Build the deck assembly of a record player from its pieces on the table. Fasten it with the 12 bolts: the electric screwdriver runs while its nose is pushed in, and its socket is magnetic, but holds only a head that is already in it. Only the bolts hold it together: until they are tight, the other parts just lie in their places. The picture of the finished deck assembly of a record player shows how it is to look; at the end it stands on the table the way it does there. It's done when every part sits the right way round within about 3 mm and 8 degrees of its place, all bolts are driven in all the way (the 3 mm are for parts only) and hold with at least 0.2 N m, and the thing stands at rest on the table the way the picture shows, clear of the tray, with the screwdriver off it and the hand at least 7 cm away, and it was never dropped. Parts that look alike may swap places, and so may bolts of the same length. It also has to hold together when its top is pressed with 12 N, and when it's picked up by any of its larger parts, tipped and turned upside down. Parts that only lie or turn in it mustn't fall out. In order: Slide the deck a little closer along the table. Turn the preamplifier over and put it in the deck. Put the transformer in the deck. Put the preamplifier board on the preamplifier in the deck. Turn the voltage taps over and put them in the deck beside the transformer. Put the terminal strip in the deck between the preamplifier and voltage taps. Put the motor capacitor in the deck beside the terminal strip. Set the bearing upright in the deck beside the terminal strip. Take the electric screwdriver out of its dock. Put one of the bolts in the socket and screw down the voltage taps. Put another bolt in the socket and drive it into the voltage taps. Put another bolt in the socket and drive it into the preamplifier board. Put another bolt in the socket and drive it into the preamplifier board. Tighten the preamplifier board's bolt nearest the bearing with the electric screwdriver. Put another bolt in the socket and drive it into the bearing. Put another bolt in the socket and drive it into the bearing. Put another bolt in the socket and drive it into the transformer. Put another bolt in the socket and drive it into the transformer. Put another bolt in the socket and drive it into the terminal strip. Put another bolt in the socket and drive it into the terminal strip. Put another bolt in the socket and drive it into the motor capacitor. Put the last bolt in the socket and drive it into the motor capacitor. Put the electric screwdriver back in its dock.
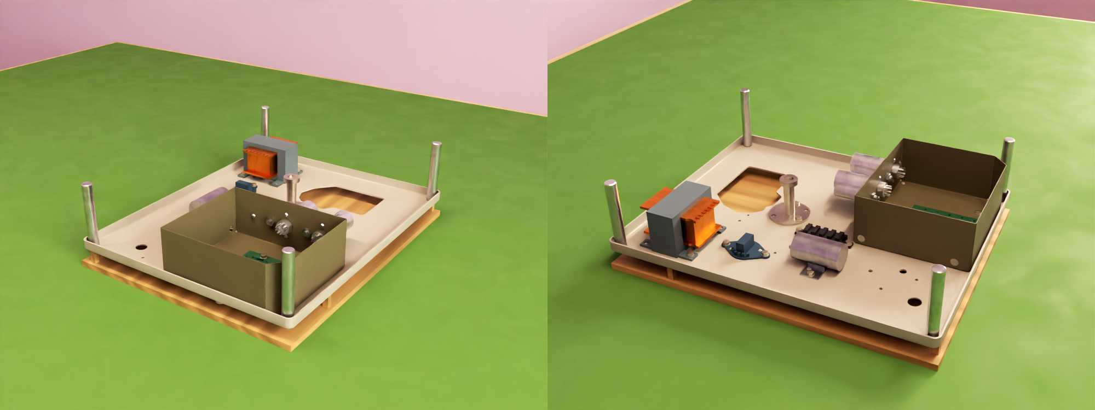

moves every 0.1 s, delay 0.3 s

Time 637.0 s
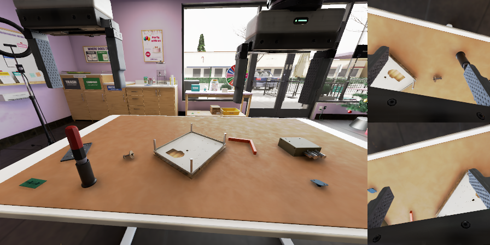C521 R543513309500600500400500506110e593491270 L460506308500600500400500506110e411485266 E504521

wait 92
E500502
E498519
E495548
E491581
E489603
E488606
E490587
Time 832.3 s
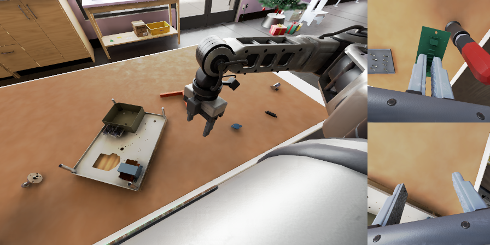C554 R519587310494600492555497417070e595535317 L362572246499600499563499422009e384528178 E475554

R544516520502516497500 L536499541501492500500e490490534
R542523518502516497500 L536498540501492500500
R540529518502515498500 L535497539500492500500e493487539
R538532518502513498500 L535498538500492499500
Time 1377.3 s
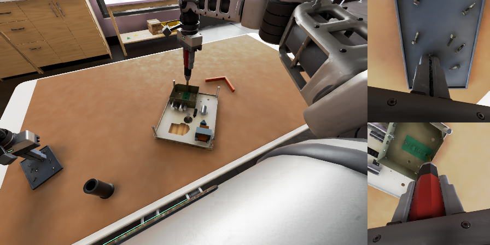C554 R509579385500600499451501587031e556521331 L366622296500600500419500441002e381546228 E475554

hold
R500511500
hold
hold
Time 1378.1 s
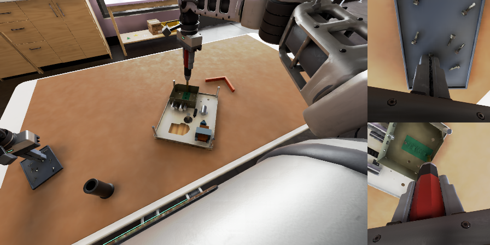C554 R509579385500600499451501587031e556521332 L365622296500600500419500441002e381546228 E475554

hold
hold
R501512500499500500500
hold
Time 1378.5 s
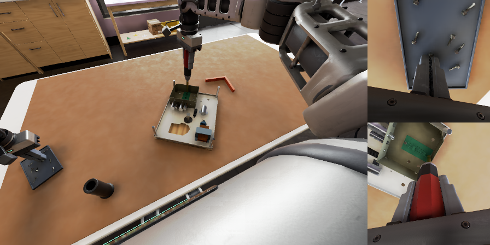C554 R509579385500600499451501587031e556521332 L365622296500600500419500441002e381546228 E475554

hold
R500512500
hold
hold
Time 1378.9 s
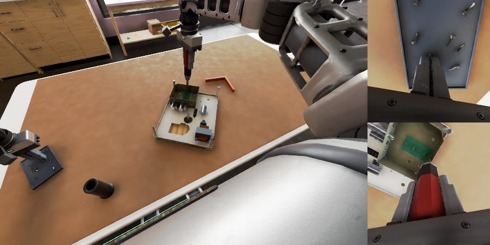C554 R509579385500600499451501587031e556521332 L365622296500600500419500441002e381546228 E475554

hold
hold
hold
hold
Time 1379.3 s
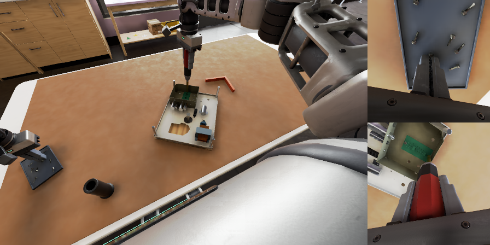C554 R509579385501600499451501587031e555521332 L365622296500600500419500441002e381546228 E475554

hold
hold
hold
hold
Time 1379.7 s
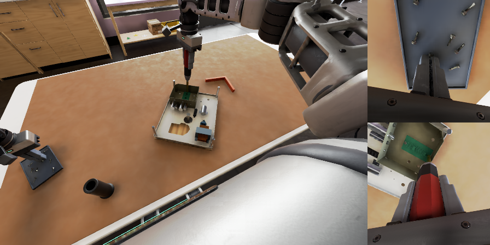C554 R509579385501600499451501587031e555521332 L365622296500600500419500441002e381546228 E475554

hold
hold
hold
hold
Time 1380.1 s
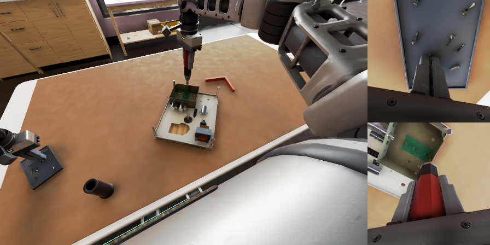C554 R509579385500600499451501587031e555521332 L365622296500600500419500441002e381546228 E475554

hold
hold
hold
hold
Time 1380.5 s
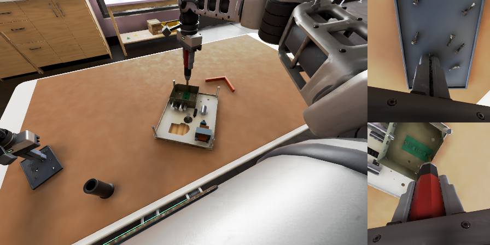C554 R509579385500600499451501587031e555521332 L365622296500600500419500441002e381546228 E475554

hold
hold
hold
hold
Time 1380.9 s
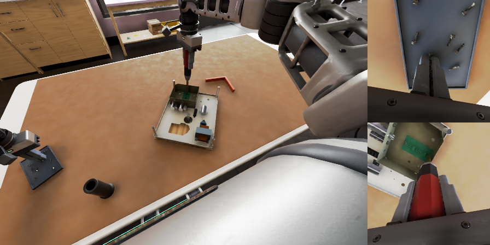C554 R509579385500600499451501587031e555521332 L365622296500600500419500441002e381546228 E475554

hold
hold
hold
hold
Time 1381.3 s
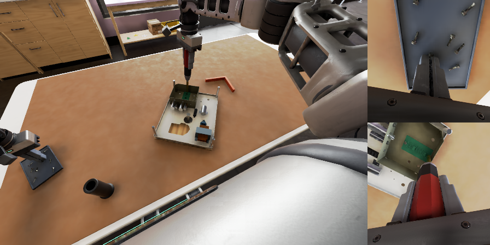C554 R509579385500600499451501587031e555521332 L365622296500600500419500441002e381546228 E475554

hold
hold
hold
hold
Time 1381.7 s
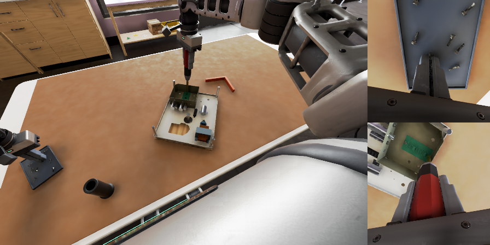C554 R509579385500600499451501587031e555521332 L365622296500600500419500441002e381546228 E475554

hold
hold
hold
hold
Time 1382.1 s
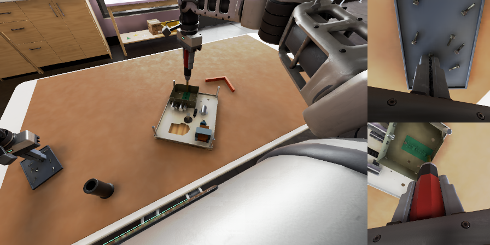C554 R509579385500600499451501587031e555521332 L365622296500600500419500441002e381546228 E475554

hold
hold
hold
hold
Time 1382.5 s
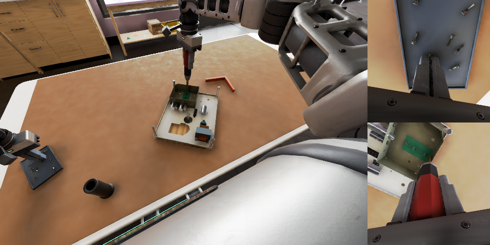C554 R509579385500600499451501587031e555521332 L365622296500600500419500441002e381546228 E475554

hold
hold
hold
hold
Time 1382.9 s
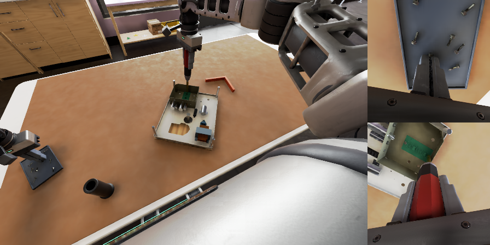C554 R509579385500600498451501587031e555521332 L365622296500600500419500441002e381546228 E475554

hold
hold
hold
hold
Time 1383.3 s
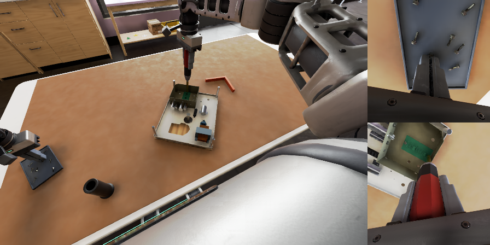C554 R509579385500600499451501587031e555521332 L365622296500600500419500441002e381546228 E475554

hold
hold
hold
hold
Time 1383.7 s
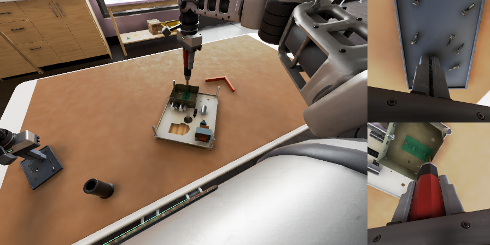C554 R509579385500600499451501587031e555521332 L365622296500600500419500441002e381546228 E475554

hold
hold
hold
hold
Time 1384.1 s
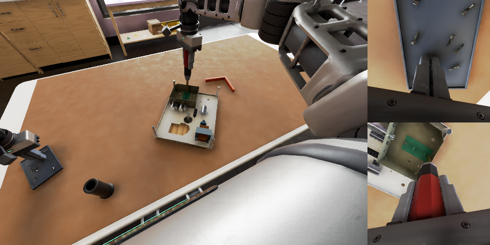C554 R509579385500600498451501587031e555521332 L365622296500600500419500441002e381546228 E475554

hold
hold
hold
hold
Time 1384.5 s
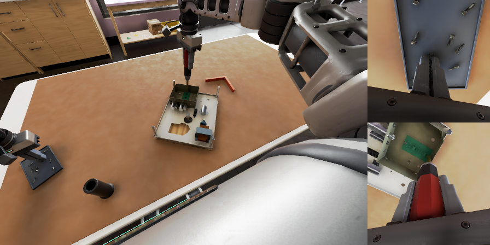C554 R509579385500600499451501587031e555521332 L365622296500600500419500441002e381546228 E475554

hold
hold
hold
hold
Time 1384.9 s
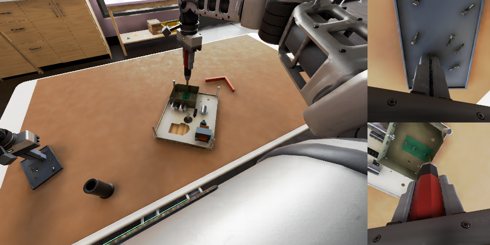C554 R509579385500600498451501587031e555521332 L365622296500600500419500441002e381546228 E475554

hold
hold
hold
hold
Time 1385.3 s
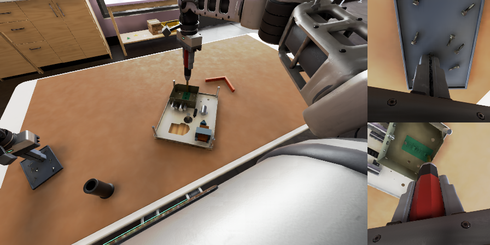C554 R509579385500600499451501587031e555521332 L365622296500600500419500441002e381546228 E475554

hold
hold
hold
hold
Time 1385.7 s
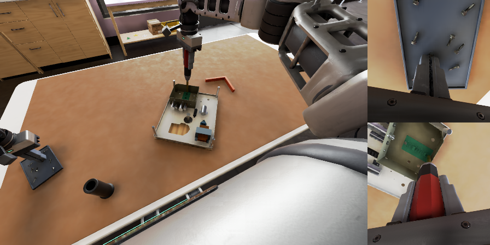C554 R509579385500600499451501587031e555521332 L365622296500600500419500441002e381546228 E475554

hold
hold
hold
hold
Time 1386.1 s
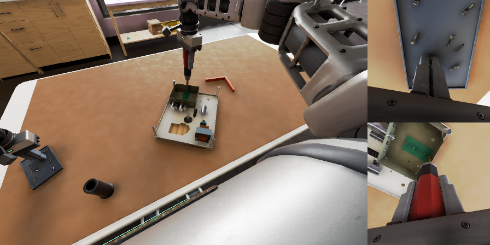C554 R509579385500600498451501587031e555521332 L365622296500600500419500441002e381546228 E475554

hold
hold
hold
hold
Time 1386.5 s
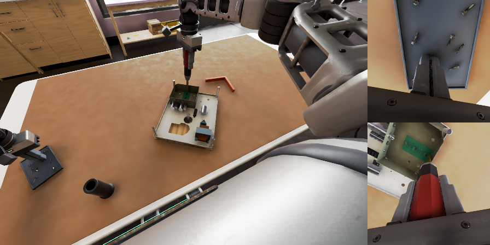C554 R509579385500600499451501587031e555521332 L365622296500600500419500441002e381546228 E475554

hold
hold
hold
hold
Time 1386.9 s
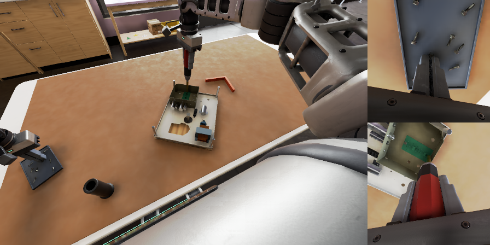C554 R509579385500600498451501587031e555521332 L365622296500600500419500441002e381546228 E475554

hold
hold
hold
hold
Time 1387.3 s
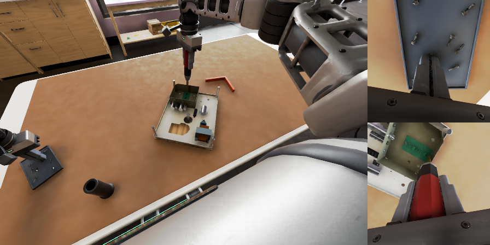C554 R509579385500600498451501587031e555521332 L365622296500600500419500441002e381546228 E475554

hold
hold
hold
hold
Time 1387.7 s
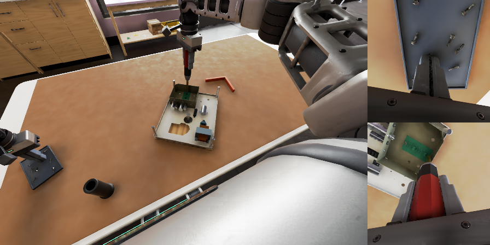C554 R509579385500600499451501587031e555521332 L365622296500600500419500441002e381546228 E475554

hold
hold
hold
hold
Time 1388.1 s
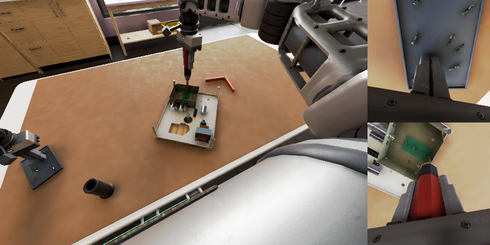C554 R509579385500600499451501587031e555521332 L365622296500600500419500441002e381546228 E475554

hold
hold
hold
hold
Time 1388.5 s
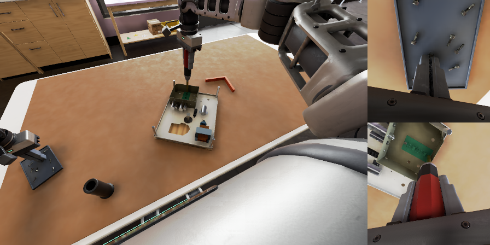C554 R509579385500600498451502587031e555521332 L365622296500600500419500441002e381546228 E475554

hold
hold
hold
hold
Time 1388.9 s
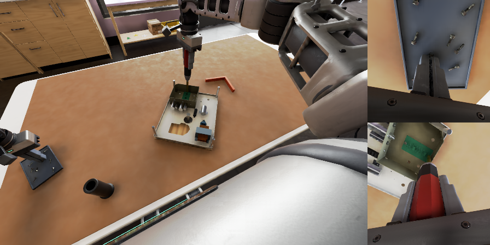C554 R509579385500600499451501587031e555521332 L365622296500600500419500441002e381546228 E475554

hold
hold
hold
hold
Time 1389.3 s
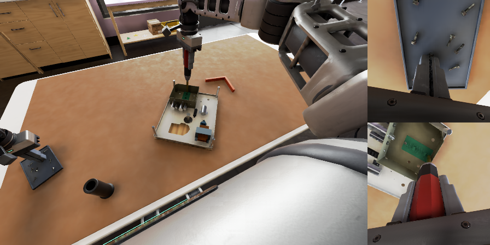C554 R509579385500600499451501587031e555521332 L365622296500600500419500441002e381546228 E475554

hold
hold
hold
hold
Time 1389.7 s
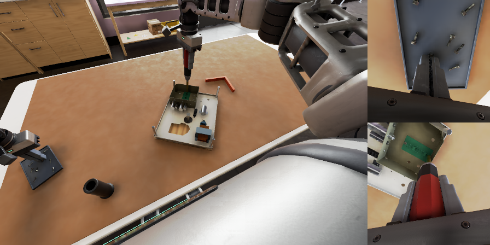C554 R509579385500600498451501587031e555521332 L365622296500600500419500441002e381546228 E475554

hold
hold
hold
hold
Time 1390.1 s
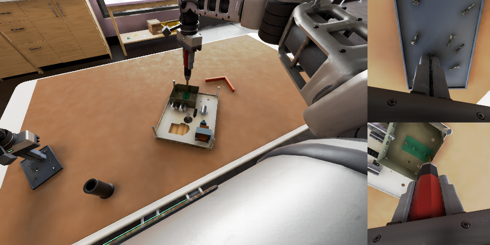C554 R509579385500600498451501587031e555521332 L365622296500600500419500441002e381546228 E475554

hold
hold
hold
hold
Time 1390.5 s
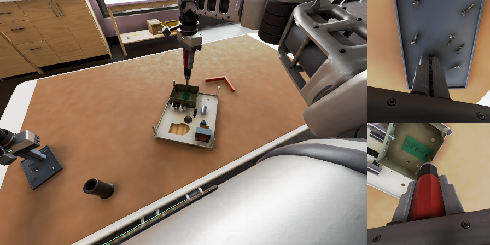C554 R509579385500600499451501587031e555521331 L365622296500600500419500441002e381546228 E475554

hold
hold
hold
hold
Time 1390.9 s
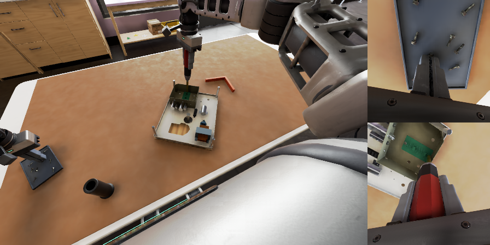C554 R509579385500600499451501587031e555521332 L365622296500600500419500441002e381546228 E475554

hold
hold
hold
hold
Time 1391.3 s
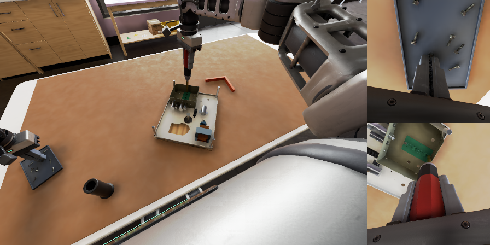C554 R509579385500600499451501587031e555521332 L365622296500600500419500441002e381546228 E475554

hold
hold
hold
hold
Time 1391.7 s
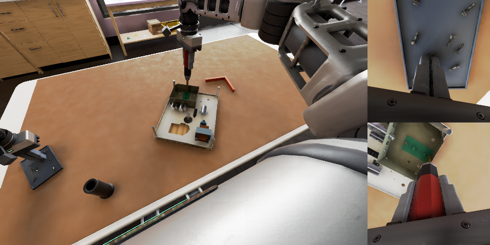C554 R509579385500600498451501587031e555521332 L365622295500600500419500441002e381546228 E475554

hold
hold
hold
hold
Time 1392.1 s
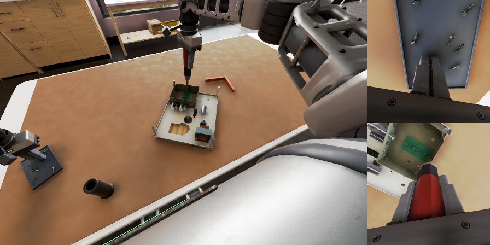C554 R509579385500600498451501587031e555521331 L365622295500600500419500441002e381546228 E475554

hold
hold
hold
hold
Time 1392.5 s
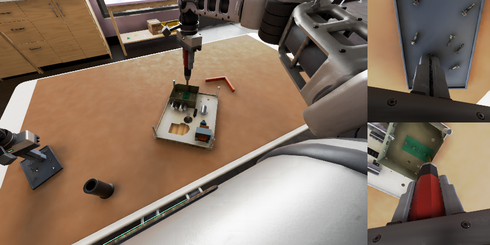C554 R509579385500600498451501587031e555521332 L365622296500600500419500441002e381546228 E475554

hold
hold
hold
hold
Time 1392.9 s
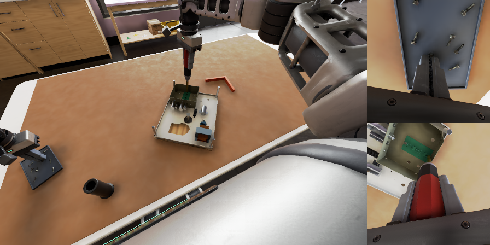C554 R509579385500600499451501587031e555521332 L365622295500600500419500441002e381546228 E475554

hold
hold
hold
hold
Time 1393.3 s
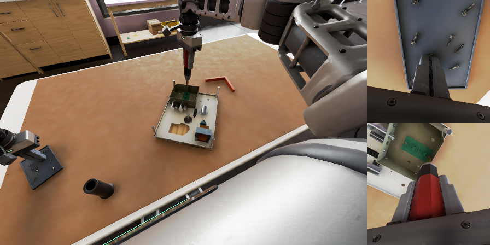C554 R509579385500600498451501587031e555521332 L365622295500600500419500441002e381546228 E475554

hold
hold
hold
hold
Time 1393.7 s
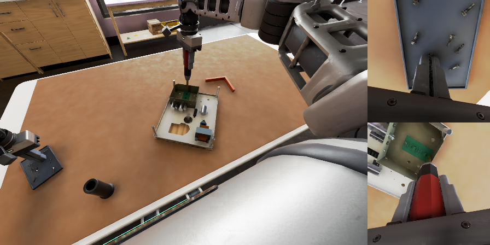C554 R509579385500600498451501587031e555521332 L365622295500600500419500441002e381546228 E475554

hold
hold
hold
hold
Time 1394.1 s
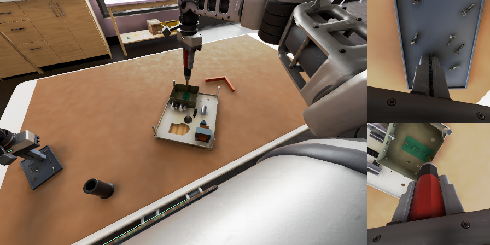C554 R509579385500600498451501587031e555521332 L365622296500600500419500441002e381546228 E475554

hold
hold
hold
hold
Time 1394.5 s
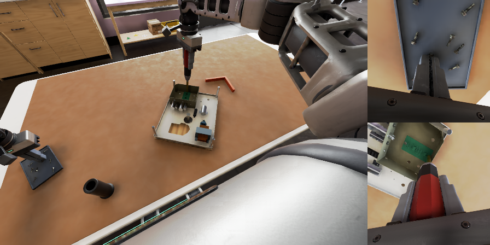C554 R509579385500600498451501587031e555521332 L365622295500600500419500441002e381546228 E475554

hold
hold
hold
hold
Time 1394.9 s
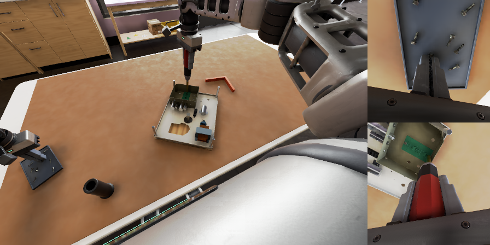C554 R509579385500600498451502587031e555521332 L365622295500600500419500441002e381546228 E475554

hold
hold
hold
hold
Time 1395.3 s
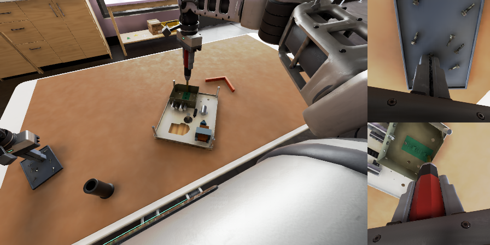C554 R509579385500600498451501587031e555521332 L365622295500600500419500441002e381546228 E475554

hold
hold
hold
hold
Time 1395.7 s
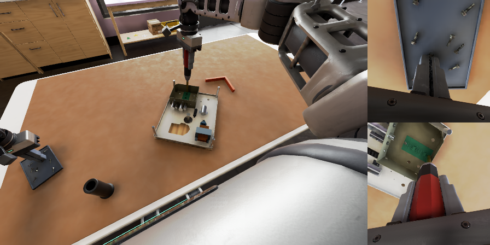C554 R509579385500600498451501587031e555521332 L365622295500600500419500441002e381546228 E475554

hold
hold
hold
hold
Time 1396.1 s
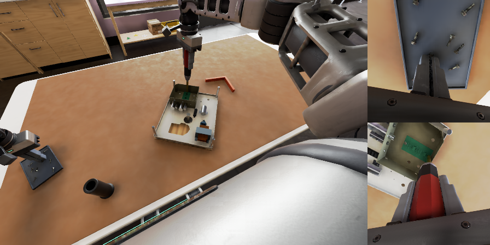C554 R509579385500600498451501587031e556521332 L365622295500600500419500441002e381546228 E475554

hold
hold
hold
hold
